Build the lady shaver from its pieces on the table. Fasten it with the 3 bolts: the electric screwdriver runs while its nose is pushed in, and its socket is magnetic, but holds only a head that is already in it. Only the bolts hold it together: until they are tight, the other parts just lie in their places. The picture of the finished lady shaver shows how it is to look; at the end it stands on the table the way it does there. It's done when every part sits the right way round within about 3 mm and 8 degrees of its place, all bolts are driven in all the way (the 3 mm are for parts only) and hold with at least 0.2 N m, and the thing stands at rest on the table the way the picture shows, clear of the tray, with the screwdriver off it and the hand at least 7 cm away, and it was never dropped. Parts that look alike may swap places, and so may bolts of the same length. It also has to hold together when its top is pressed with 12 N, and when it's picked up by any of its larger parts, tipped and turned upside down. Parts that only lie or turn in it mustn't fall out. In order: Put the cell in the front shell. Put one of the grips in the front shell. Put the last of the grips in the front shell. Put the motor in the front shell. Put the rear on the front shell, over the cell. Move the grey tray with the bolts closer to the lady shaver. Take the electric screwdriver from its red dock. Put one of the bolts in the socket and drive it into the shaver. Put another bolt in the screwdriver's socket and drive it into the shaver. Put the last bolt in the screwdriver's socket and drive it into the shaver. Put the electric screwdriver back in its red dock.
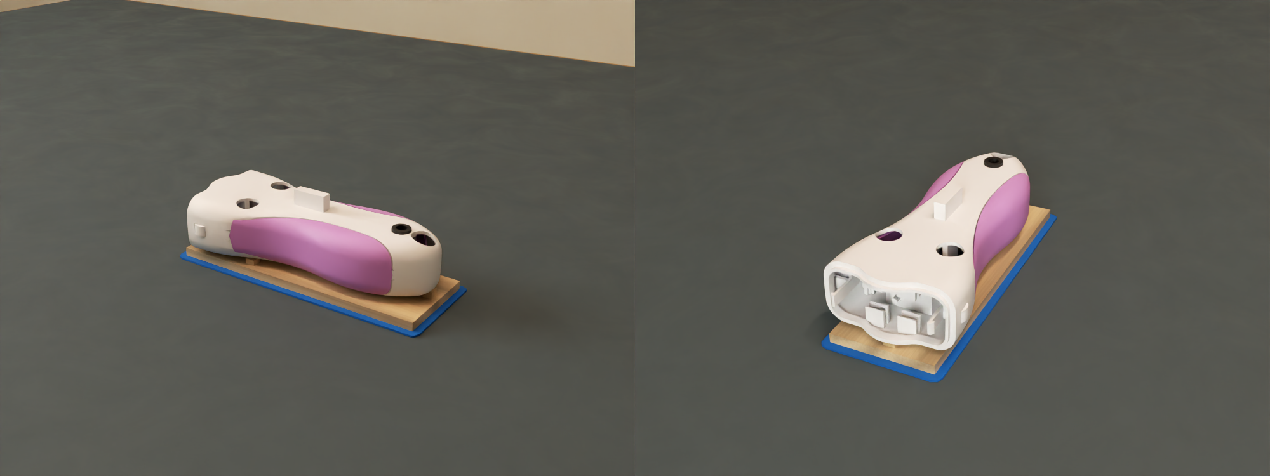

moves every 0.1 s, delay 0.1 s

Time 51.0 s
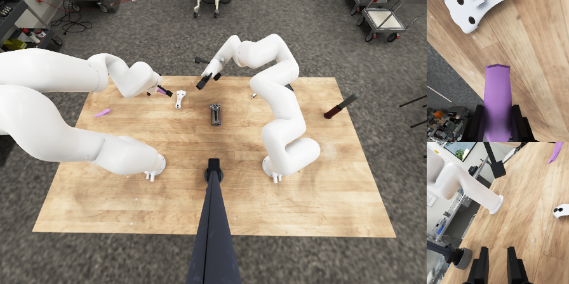C568 R480657397440518422465581546020e553608356 L423659398480582554445536425030e409553287

R488500494491502499500 L549492491506506507500
R493502492 L547490490505505507500
R496502494 L549489488505505506500
L546490487504504505500
L540490488503503504500
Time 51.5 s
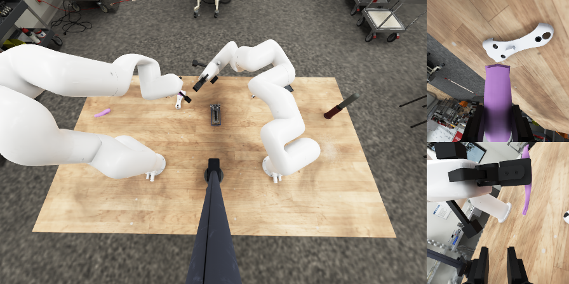C568 R476657395438512422466585540020e552609356 L450654392477573564433536435030e411553285

L533492490
L524494494
L515496497500500501500
L508498498
hold
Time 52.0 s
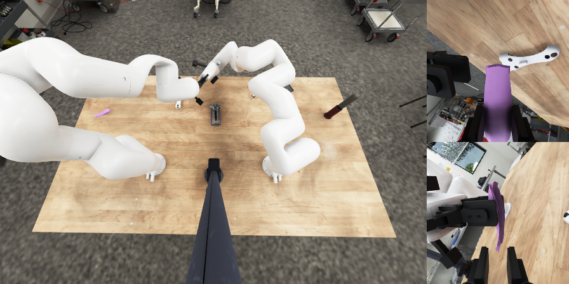C568 R476657395438512422466585540020e552609356 L461651389475572565432535436030e413553287

hold
hold
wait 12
R498500496e495499497
R494500491500499501500
R491500487
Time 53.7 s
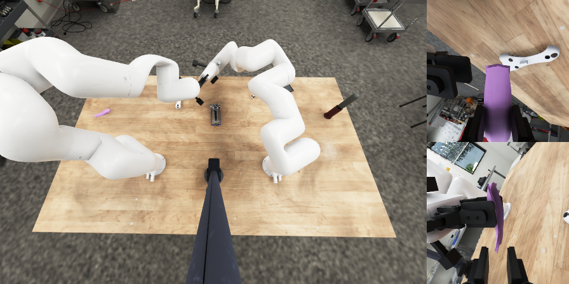C568 R476657393439512422466585540020e550608355 L461651388475572565431535436030e413553286

R492501488
R493500490
R494501492
R497501496
hold
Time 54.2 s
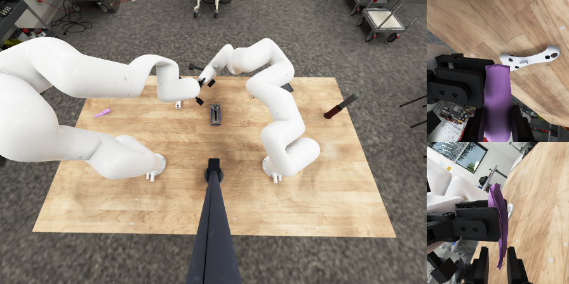C568 R472658388439512422465585540020e548604352 L461651389475572565431535436030e413553286

hold
R500500500500500500480
hold
hold
hold
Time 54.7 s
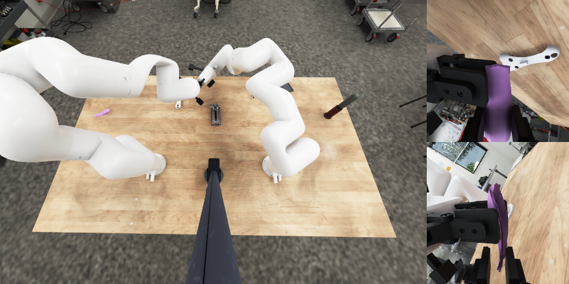C568 R472658388439512422465585540008e548604352 L461651389476572565431535436030e413553286

hold
hold
hold
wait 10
R500500500
hold
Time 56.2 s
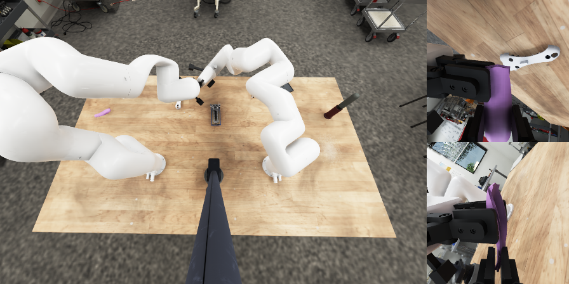C568 R472658388439512422465585540006e548604352 L461651388476571566431535436030e413553286

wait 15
L500500500500500500515
L500500500500500500514
hold
hold
hold
hold
hold
hold
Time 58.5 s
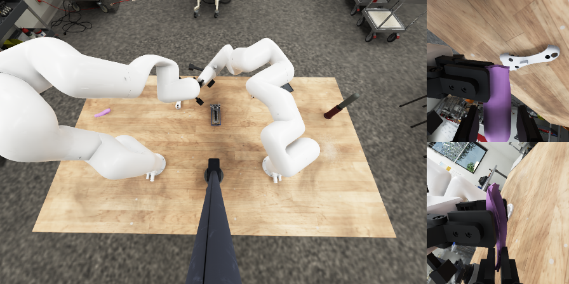C568 R472658388439512422465585540006e548604352 L461651388475571566431535436044e413553286

L500499500
L502495497
L503491493
L503488490500499499500e487502491
R501500500 L499485490500497497500
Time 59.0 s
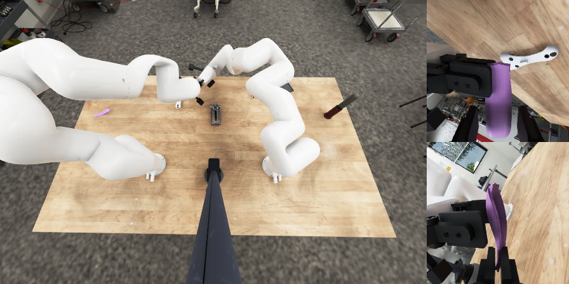C568 R472658388439512422465585540006e548604352 L462648386476571566431535436044e409554284

R506502498502499500500 L491484496501492492500
R511504497505498500500 L482485503501486486500
R518506496513496501500 L472485507501480481500
R523507495521493501500 L467485508502476479500
R525506495528489500500 L464489508502474478500
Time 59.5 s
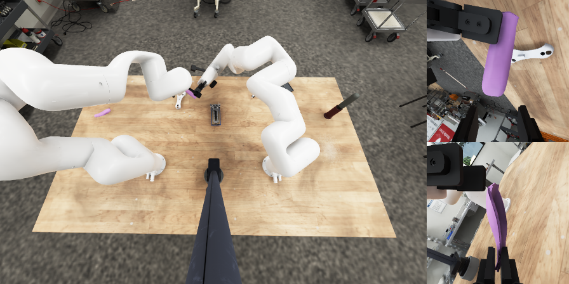C568 R478660386442522421462578550006e548597349 L453640386478576561460550423044e401557274

R525507494532484500500e490466472 L462490508502472477500
R524505493534481499500 L462492508501472478500
R523506493533479498500 L462492508501472479500
R522506495532477497500 L462494507502472480500
R521506495531474496500 L461497506502470480500
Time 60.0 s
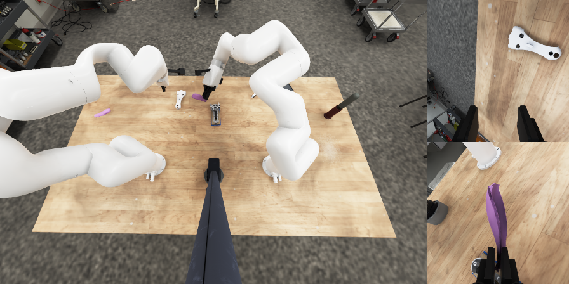C568 R491664383466566433441541570006e544578332 L432635391481583552526556421044e399560267

R520506497529473495500 L463500503501471481500
R519506497527471493500e500477462 L463500503500470481500
R518508496525471491500 L465502502500470482500
R517509495523470490500 L464504502500469483500
R518512496521470488500 L463505502500469484500
